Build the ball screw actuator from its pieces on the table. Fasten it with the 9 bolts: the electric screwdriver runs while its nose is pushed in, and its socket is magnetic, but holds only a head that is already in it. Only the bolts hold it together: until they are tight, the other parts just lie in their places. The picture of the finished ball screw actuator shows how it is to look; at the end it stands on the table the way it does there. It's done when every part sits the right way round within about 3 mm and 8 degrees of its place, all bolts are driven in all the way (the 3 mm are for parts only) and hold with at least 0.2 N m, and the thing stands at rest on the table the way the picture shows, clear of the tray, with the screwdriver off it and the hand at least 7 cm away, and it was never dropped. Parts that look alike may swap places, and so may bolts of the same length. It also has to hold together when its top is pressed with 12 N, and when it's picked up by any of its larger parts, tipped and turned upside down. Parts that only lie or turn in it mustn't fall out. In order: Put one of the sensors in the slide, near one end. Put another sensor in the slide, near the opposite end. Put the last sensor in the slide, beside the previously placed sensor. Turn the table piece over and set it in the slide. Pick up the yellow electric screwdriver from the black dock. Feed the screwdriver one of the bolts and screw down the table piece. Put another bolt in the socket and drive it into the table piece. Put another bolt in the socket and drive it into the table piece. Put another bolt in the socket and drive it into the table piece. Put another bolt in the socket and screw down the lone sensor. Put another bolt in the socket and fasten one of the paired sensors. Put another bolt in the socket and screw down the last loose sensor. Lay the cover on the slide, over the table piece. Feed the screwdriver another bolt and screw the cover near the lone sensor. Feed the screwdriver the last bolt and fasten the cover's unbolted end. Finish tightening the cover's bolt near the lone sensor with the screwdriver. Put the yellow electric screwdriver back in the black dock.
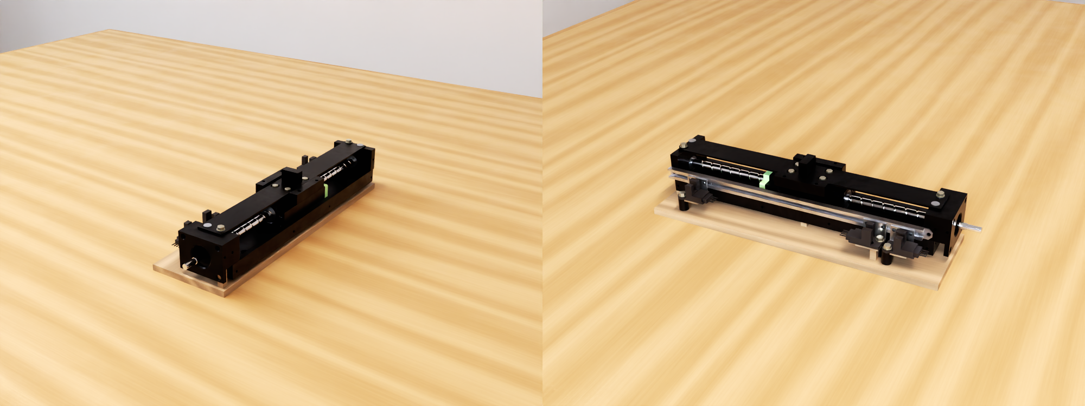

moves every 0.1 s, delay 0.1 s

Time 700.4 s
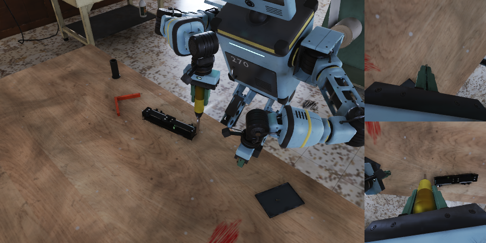C543 R514647438500600500408500540035e484606508 L550695410488599508550499587002e634641403

L452497532514499525500e498517503
L451499532514499526500
L452499531514499526500
L457501529513499524500
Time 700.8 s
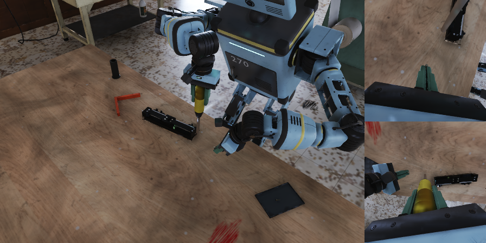C543 R514647438500600500408500540035e484605508 L528693424453584527549499587002e632649404

L464501525511499521500e494524507
L474500518508499515500
L484501510505499510500
L493501504
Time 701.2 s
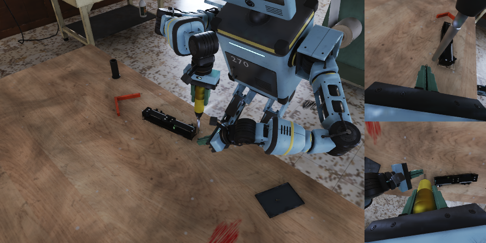C543 R514647438500600500408500540035e484605508 L514693434432563538548499588002e629659407

hold
hold
hold
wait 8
R500499500500503500500
